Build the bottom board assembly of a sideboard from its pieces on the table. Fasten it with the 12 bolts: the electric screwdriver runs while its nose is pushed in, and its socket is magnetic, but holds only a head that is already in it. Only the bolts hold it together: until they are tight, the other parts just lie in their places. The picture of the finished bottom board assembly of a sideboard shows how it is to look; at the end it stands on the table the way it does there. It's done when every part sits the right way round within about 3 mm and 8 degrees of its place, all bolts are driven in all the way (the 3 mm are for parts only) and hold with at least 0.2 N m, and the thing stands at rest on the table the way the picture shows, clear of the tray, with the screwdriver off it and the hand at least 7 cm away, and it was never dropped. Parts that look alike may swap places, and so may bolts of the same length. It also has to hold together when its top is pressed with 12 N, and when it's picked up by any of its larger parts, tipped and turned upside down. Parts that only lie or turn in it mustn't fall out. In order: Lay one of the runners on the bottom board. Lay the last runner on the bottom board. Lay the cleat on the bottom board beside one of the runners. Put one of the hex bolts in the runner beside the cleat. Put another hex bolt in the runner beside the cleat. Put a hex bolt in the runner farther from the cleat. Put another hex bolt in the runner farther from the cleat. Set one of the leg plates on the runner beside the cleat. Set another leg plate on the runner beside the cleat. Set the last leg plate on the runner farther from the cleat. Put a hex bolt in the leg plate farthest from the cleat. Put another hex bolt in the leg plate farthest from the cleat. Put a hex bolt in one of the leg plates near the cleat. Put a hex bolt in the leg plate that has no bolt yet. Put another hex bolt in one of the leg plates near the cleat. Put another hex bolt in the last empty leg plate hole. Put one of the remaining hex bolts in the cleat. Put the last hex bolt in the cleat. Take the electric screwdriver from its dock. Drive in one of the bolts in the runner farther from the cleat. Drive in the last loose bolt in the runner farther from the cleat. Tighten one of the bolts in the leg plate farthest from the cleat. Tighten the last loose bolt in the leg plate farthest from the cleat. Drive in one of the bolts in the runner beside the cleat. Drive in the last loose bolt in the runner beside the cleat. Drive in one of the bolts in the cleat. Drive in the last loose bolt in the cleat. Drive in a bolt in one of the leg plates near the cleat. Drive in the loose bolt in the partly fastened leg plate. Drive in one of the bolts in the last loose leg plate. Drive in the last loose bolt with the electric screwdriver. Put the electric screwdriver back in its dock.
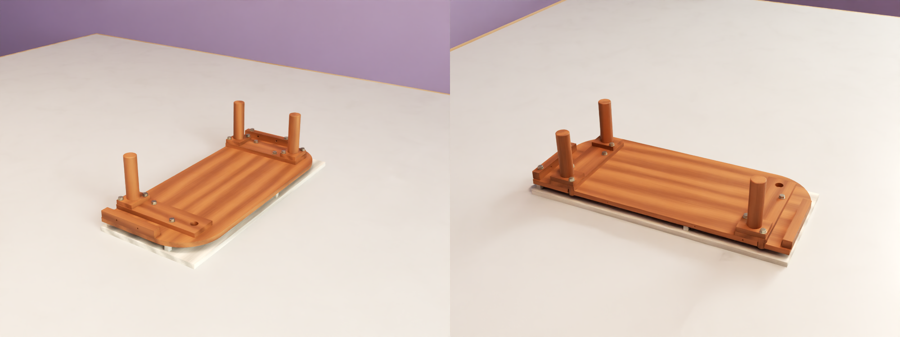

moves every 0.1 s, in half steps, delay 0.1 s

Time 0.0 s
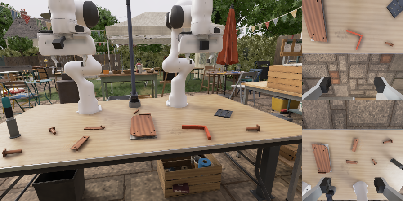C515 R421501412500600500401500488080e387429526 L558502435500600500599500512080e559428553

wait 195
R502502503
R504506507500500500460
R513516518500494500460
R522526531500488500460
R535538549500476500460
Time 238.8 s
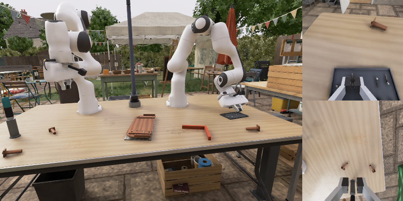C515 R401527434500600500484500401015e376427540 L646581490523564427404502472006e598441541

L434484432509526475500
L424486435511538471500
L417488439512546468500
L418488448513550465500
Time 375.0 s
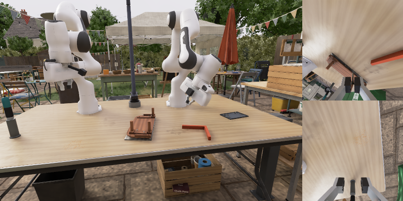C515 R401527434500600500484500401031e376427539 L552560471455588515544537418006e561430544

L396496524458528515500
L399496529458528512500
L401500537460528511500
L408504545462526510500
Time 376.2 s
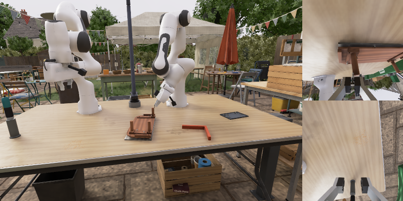C515 R401527434500600500484500401031e376427540 L508570491443581487505488401006e548429550

L500518500
L500510500
hold
hold
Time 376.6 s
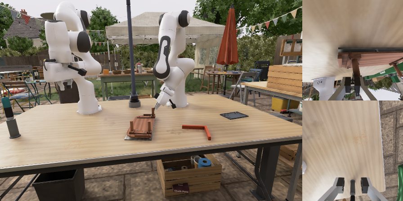C515 R401527434500600500484500401031e376427540 L508573492443581487505487401006e546431545

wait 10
L500502500
L500506500
L501512502
L499522503501500502500
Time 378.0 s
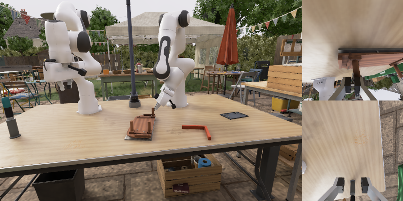C515 R401527434500600500484500401031e376427540 L508574492443581487505487401006e546431544

L498528501504500503500
L498528501
L500522500
L500516500
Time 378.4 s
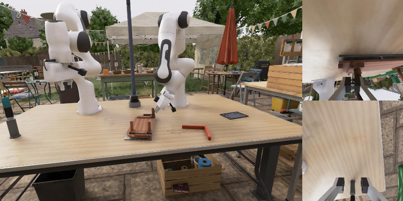C515 R401527434500600500484500401031e376427540 L508579492442581488505489401006e544434538

L500510500
L499506498
L500504500
hold
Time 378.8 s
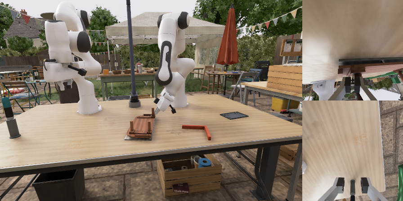C515 R401527434500600500484500401031e376427540 L508581492442581488505489401006e543435535

L502502499
hold
hold
hold
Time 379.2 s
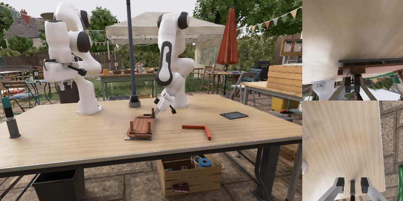C515 R401527434500600500484500401031e376427540 L508582492442581488505489401006e543435535

hold
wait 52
L498502501
hold
L500502500
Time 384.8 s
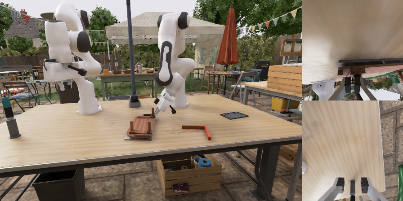C515 R401527434500600500484500401031e376427540 L508582492442581488505489401006e543435535

hold
L501502502500500500515
L501500502500500500505
L500500500
hold
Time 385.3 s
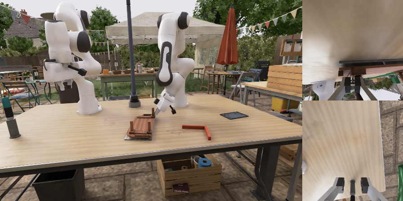C515 R401527434500600500484500401031e376427540 L508582492442581488505489401011e543436534

L500500500
hold
L503496501
L504492500
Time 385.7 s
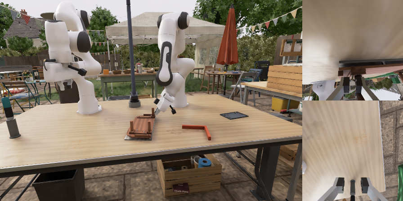C515 R401527434500600500484500401031e376427540 L508582492442581488505489401011e543435534

L506484499
L508474502
L511464503
L517454502
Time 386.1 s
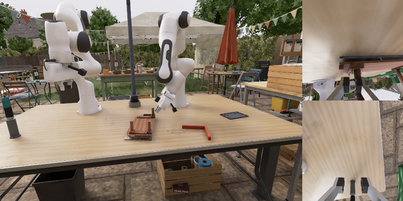C515 R401527434500600500484500401031e376427540 L509578492442581488505489401011e544433538

L526450497502498499500
L544450496509494500500
L560456496517488497500
L579466497526482497500
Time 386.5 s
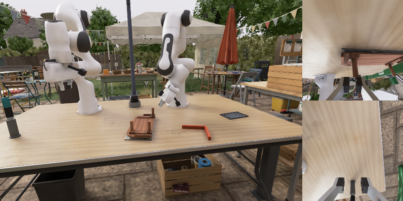C515 R401527434500600500484500401031e376427539 L517568492443581490508493401011e550429551

L592474496535476497500
L597482496543472494500
L597486496545468491500
L599492497547466490500
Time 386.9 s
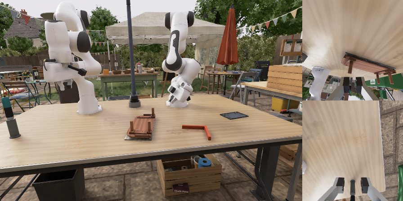C515 R401527434500600500484500401031e376427540 L535563491446584502526519405011e558427560

L600494499548466487500
L599498497547466485500
L600498494546466483500
L600500494547466481500
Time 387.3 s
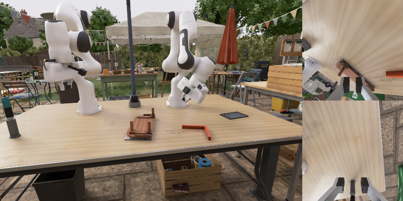C515 R401527434500600500484500401031e376427540 L556562491451585517551544426011e562427558

L600502494546468479500
L600504494545468477500
L602506493544468476500
L600510494544468473500
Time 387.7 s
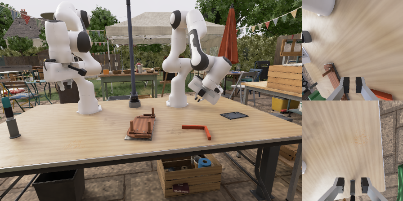C515 R401527434500600500484500401031e376427540 L577562490457584534573554459011e566429548

L597514494544468473500
L599516493542468472500
L599520493541470470500e520540422
L599526493541472468500
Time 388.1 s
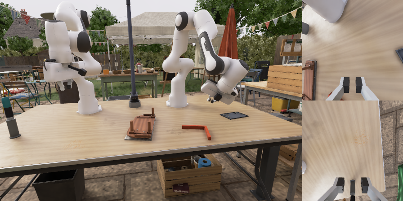C515 R401527434500600500484500401031e376427540 L598564490463579549589546494011e572435535

L596530495540472466500
R500500500 L593534494538474465500
L587538495536476466500
L579542494532480471500
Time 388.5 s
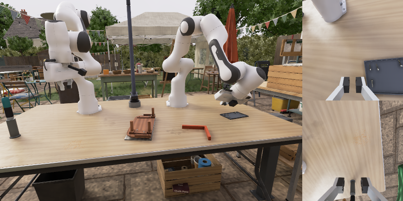C515 R401527434500600500484500401031e376427540 L618570489469571563595520524011e576445519

L572542494523486476500
L554540495514492485500
L539534496509496491500
L522522499
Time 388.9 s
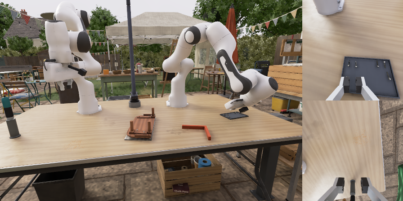C515 R401527434500600500484500401031e376427540 L632578489472565571593502536011e581458508

L508512498
hold
L499502498500500500500
hold
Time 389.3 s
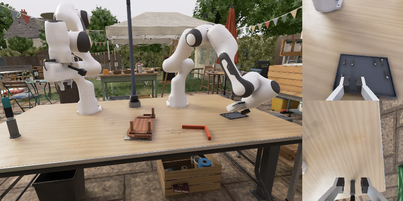C515 R401527434500600500484500401031e376427540 L634580488473564571593500536011e583462505

L500500500
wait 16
L497502504
L496508509
L490516519500502500500
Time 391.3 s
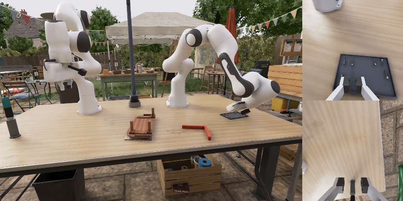C515 R401527434500600500484500401031e376427540 L634580489473564571593500536011e583462505

L488524527
L485528531
L486528528499502498500
L488520523
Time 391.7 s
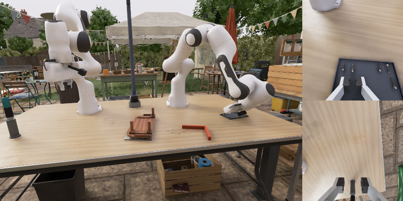C515 R401527434500600500484500401031e376427540 L632585494473564572594500535011e582461505

L494514517
L500508512
L499506507
L500502504
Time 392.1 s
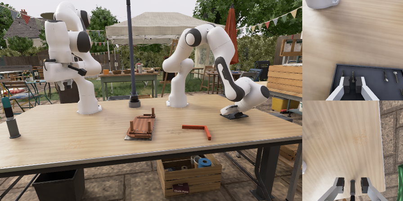C515 R401527434500600500484500401031e376427540 L630588498474565572594500534011e582461505

L499502503
hold
L500500500500500500489
L500500500
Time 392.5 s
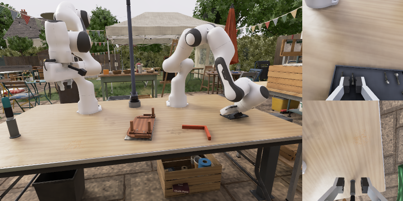C515 R401527434500600500484500401031e376427540 L630588498474565572594500534011e582461505

hold
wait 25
L500498500
hold
L500490500
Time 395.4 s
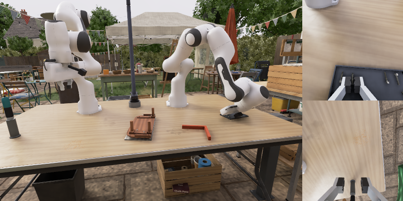C515 R401527434500600500484500401031e376427540 L630588498474565572594500534006e582461505

L498482501
L494470497
L484462493498500501500
L469454485497500502500
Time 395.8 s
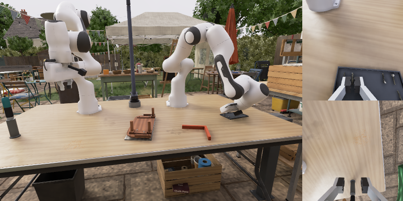C515 R401527434500600500484500401031e376427540 L629584498474565572594500534006e581459507

L451454482494500501500
L433458475488502500500
L423460472483502498500
L416464469477500499500
